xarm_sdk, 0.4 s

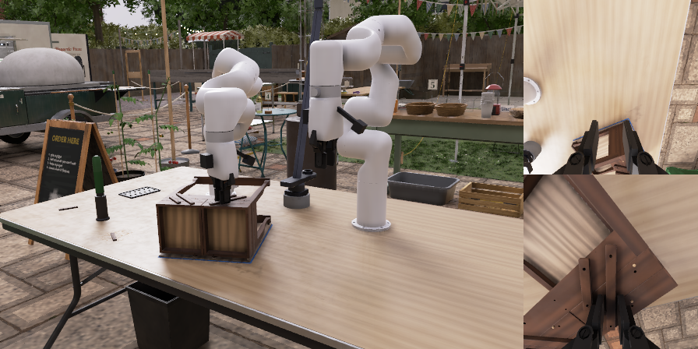R 514 91 183, 0 0 -100, 29 96 0, 18. L 429 366 300, 0 0 -100, 100 0 0, 32. Camera 1466 958 544, -77 -59 -23, -60 80 -3
right.set_servo_cartesian([514.1, 91.4, 183.4, -179.8, 0.0, 162.9])
right.set_gripper_position(171)
left.set_servo_cartesian([429.1, 366.1, 300.0, 179.8, 0.0, 89.9])
left.set_gripper_position(302)

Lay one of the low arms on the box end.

right.set_servo_cartesian([514.1, 91.6, 192.4, -179.8, 0.0, 162.9])
right.set_gripper_position(178)
left.set_servo_cartesian([429.0, 366.3, 300.0, 179.8, 0.0, 89.9])
